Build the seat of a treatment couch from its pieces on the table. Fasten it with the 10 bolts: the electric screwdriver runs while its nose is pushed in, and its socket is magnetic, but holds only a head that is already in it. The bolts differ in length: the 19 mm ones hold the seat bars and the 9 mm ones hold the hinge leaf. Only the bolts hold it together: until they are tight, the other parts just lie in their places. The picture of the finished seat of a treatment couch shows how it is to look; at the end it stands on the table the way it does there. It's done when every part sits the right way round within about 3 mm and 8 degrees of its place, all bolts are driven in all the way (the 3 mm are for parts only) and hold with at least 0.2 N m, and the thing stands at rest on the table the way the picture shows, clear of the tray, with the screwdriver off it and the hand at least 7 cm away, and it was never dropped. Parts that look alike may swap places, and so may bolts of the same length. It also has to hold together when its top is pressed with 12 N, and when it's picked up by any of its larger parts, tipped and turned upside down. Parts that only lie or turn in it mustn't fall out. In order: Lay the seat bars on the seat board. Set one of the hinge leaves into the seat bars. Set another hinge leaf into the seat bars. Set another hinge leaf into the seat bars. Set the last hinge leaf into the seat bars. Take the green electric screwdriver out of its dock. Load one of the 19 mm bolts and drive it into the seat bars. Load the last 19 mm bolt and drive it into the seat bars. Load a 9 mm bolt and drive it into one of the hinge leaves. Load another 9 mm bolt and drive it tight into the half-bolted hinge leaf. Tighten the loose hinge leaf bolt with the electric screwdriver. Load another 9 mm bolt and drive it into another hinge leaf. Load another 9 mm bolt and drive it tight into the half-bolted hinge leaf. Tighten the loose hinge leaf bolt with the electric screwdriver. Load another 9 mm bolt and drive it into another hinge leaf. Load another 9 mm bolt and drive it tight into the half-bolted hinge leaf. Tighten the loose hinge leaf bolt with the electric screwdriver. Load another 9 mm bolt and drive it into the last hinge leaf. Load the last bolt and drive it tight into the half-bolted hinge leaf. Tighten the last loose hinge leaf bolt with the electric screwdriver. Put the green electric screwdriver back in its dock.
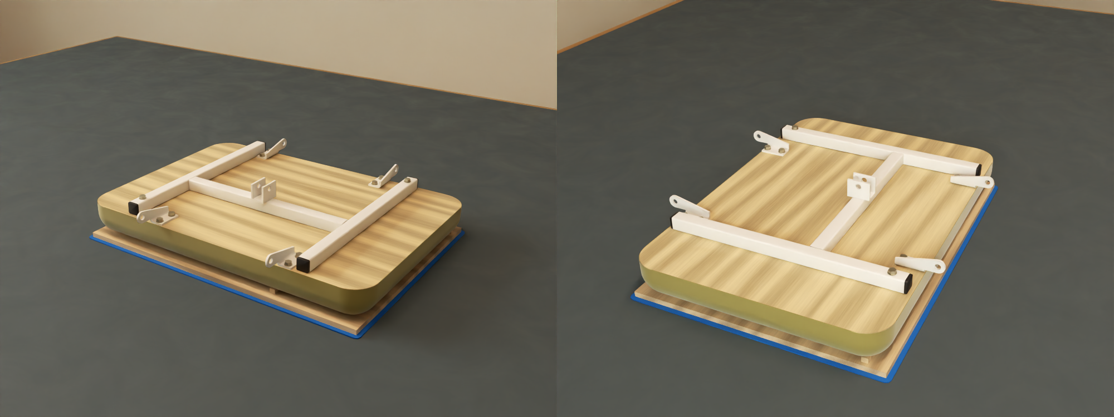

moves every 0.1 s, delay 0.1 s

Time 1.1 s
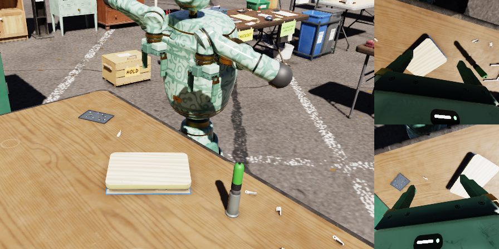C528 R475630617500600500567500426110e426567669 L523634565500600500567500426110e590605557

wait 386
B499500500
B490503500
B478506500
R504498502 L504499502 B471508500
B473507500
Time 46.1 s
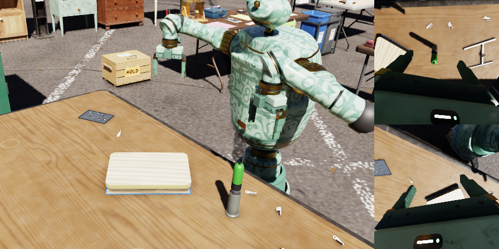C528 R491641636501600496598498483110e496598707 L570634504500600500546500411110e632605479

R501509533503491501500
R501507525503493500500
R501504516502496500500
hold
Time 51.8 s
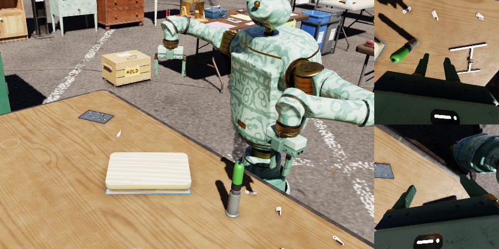C528 R491645650500600500600500496110e506603719 L581655476501600500562500422038e651605486

L515529460499493500500
L516529460499492501500
L516529461499492501500
L515529461499492500500
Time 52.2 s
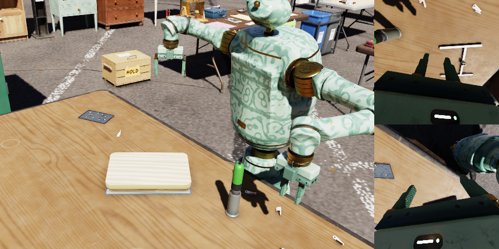C528 R491645650501600500600499496110e506603719 L587668459500600501570500429038e653604487

L515529461499492500500
L515529460499492500500
L515529460499493501500
L514530461500493501500
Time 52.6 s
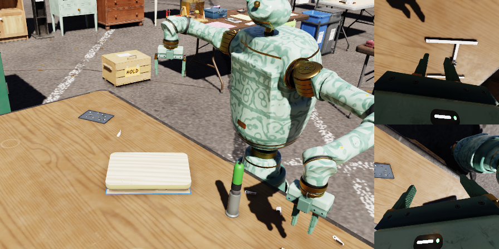C528 R491645650500600500600500496110e506603719 L594680442501600500578500437038e650607485

L514529461499492500500
L514527463499492500500
L513524467499493500500
L511521472499494500500
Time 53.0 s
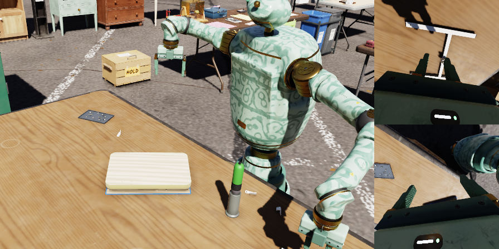C528 R491645650500600500600500496110e506603719 L600692427501600501584500446038e642613482

L507516478499496500500
L504512484499497500500e481508497
L502506492
L500501497
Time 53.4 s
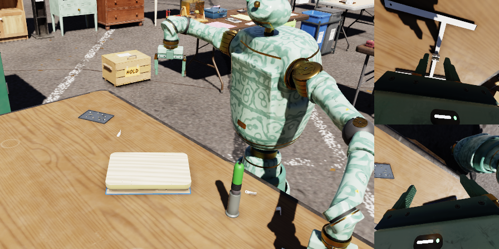C528 R491645650501600500600499496110e506603719 L603698418501600501587500450038e633619480

hold
hold
hold
hold
hold
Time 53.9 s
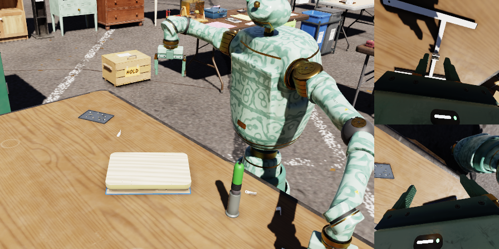C528 R491645650501600500600500496110e506603719 L603698418501600500587499450038e632619480

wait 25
L500501500
L498506498
L496512496
L496517496
L498517497
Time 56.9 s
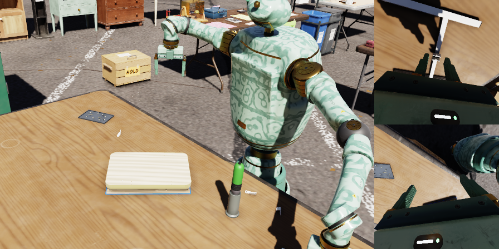C528 R491645650500600500600500496110e506603719 L602702417501600500587500450038e629621480

L500514499
L500510500
L500505500
hold
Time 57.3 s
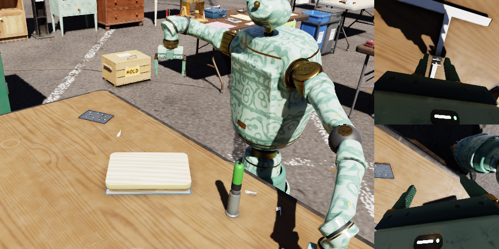C528 R491645650500600500600500496110e506603719 L602707417501600500587500450038e624626480

hold
L500500500500500501462
hold
hold
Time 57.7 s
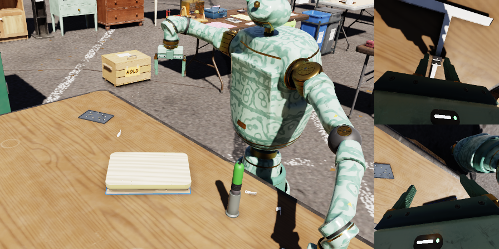C528 R491645650500600500600500496110e506603719 L602708416500600500587500451022e624626480

hold
hold
hold
hold
hold
L500499500500500500500
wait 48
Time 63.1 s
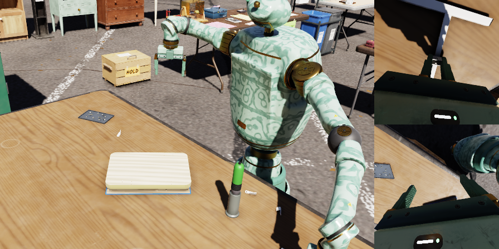C528 R491645650501600500600499496110e506603719 L602708416500600500587500451021e624626480

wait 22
L501497501
L501488501
L500476501
L497461503500501500500
L494452506500503500500
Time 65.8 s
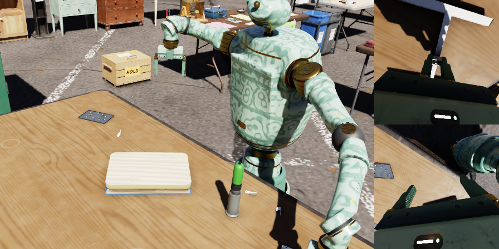C528 R491645650501600500600499496110e506603719 L602703416500600500587500451021e627623480

L490448510500504500500
L487448514501505501500
L485448515501506501500
L484449516501507500500
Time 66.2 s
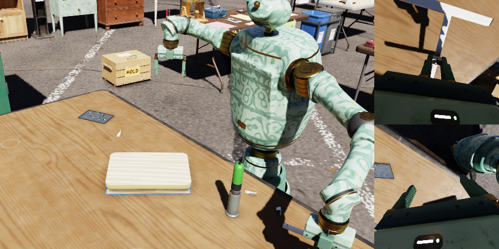C528 R491645650501600500600499496110e506603719 L598683420500600499584499446021e636614480

L483449517500507500500
L482451519500507500500
L479454522501507500500
L476458525501508500500
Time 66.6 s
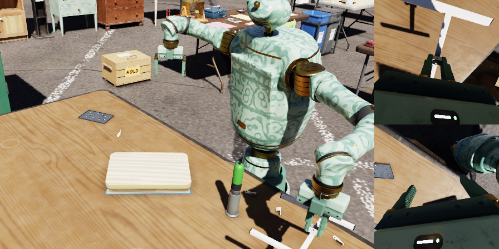C528 R491645650501600500600499496110e506603719 L591662427500600499578499438021e640609481

L471464529501508500500
L468470533501508500500
L465478536501508500500
L463485538500507501500
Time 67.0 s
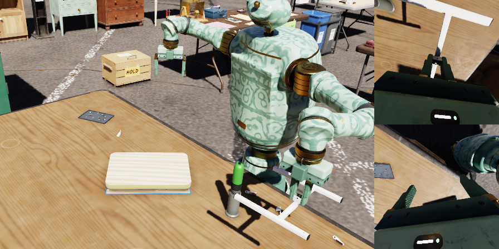C528 R491645650500600500600500496110e506603719 L580647438501600499571499430021e637608480

L462492540501507501500e483496497
L461496540501507500500
L461499541501507500500
L461501540500507500500
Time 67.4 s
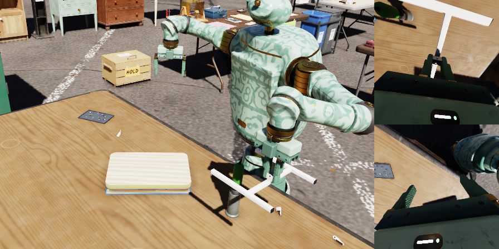C528 R491645650500600500600500496110e506602719 L565643454500600499564499423021e630606479

L461500539500507501500
L462499539501507501500
L463498540501507500500
L463498540500507500500
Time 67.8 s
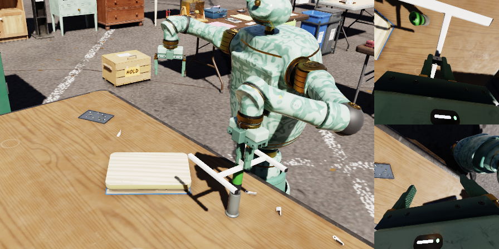C528 R491645650501600500600499496110e506602719 L548644470500600499556499417021e618607478

L462499539500506500500
L462498539501506501500
L463499539501507501500
L463499540500507501500
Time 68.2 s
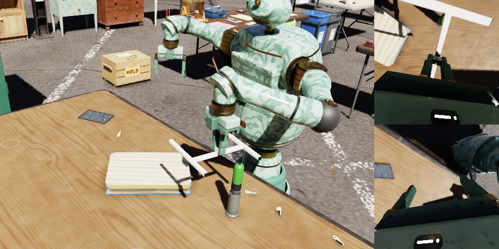C528 R491645650500600500600500496110e506602719 L532643487501600500548499412021e601606479

L462499540500507500500
L462500539500507501500
L462503539500507501500
L463507538500507501500
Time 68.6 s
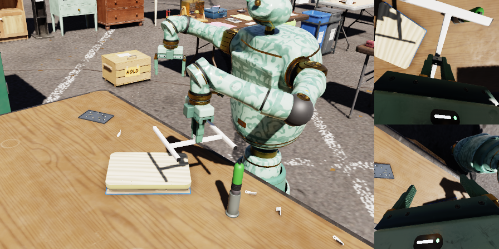C528 R491645650500600500600500496110e506602719 L516644503501600500539499408021e584605485

L465513536500507501500
L467519534500507501500
L471524529500507501500
L475527525501506501500
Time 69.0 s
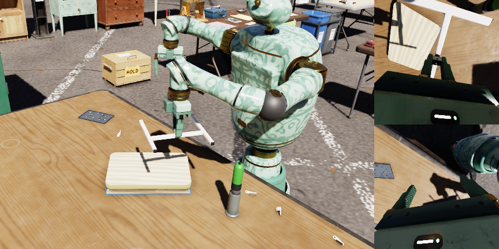C528 R491645650500600500600500496110e506602719 L501649518501600499529499404021e568608495

L480532520501506501500e481526519
L483536517500506500500
L485540515500506500500
L487539513500506501500
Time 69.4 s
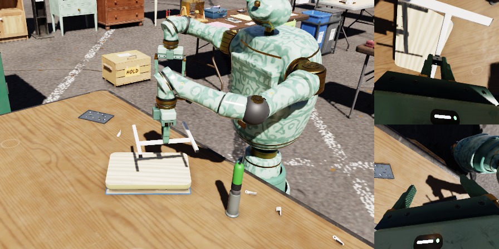C528 R491645650500600500600500495110e506603719 L492663527501600500521500402021e559617504

L489540512500505501500
L490540511500505501500
L490539511500505501500
L491536510500505501500
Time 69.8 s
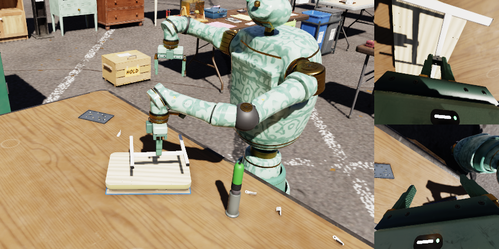C528 R491645650500600500600500496110e506603719 L486679533501600500513500401021e555627512

L493528507500504500500
L495519504
L498509501500501501500
L500503500
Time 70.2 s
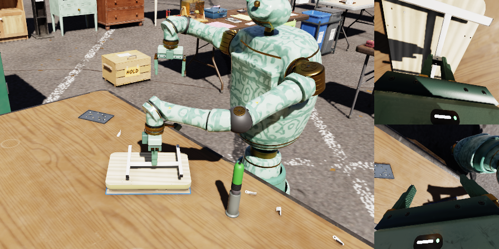C528 R491645650500600500600500496110e506603719 L483691536501600500507500400021e553633520

L501500499
hold
hold
hold
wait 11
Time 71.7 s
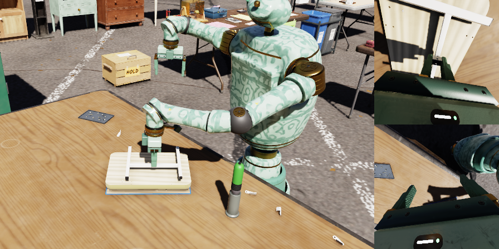C528 R491645650501600500600499496110e506603719 L482693536500600500507500400021e553633520

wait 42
L498500500
L497501500
L496501500
L496501500500500499500
L495502500
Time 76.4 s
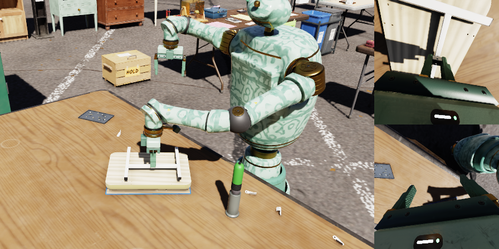C528 R491645650501600500600499496110e506603719 L481693536500600500507500400021e552633521

L495502500
L496501500
L496501499
L496502500501500500500
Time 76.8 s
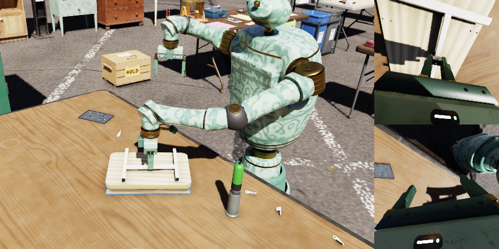C528 R491645650501600500600499496110e506603719 L479695536501600500507500400021e550632525

L497502500
L498502500
L499502500
L500502501
